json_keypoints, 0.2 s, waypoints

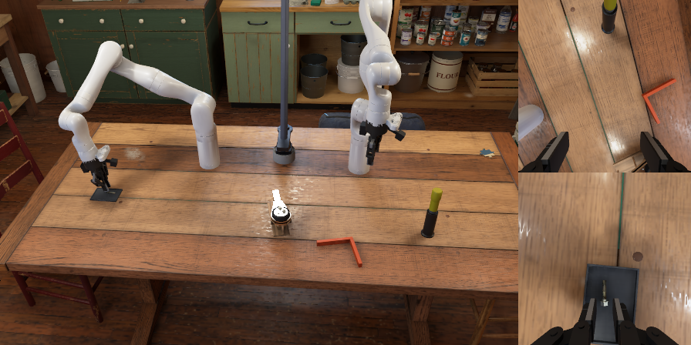R 301 -720 813, -1 19 -98, 100 7 0, 20. L 369 341 1050, 0 0 -100, 96 -29 0, 81. Camera 1814 136 2060, -79 -11 -60, -11 99 -4
{"right": {"points": [302.2, -742.7, 930.7, 280.9, -721.7, 812.8, 320.9, -718.9, 812.8]}, "left": {"points": [368.6, 340.9, 1170.4, 417.0, 326.1, 1050.6, 320.9, 355.4, 1050.3]}}

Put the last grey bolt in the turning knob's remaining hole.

{"right": {"points": [302.4, -745.2, 928.5, 280.3, -722.8, 810.9, 320.2, -719.5, 810.9]}, "left": {"points": [368.6, 340.8, 1170.5, 417.1, 326.0, 1050.7, 320.9, 355.3, 1050.4]}}
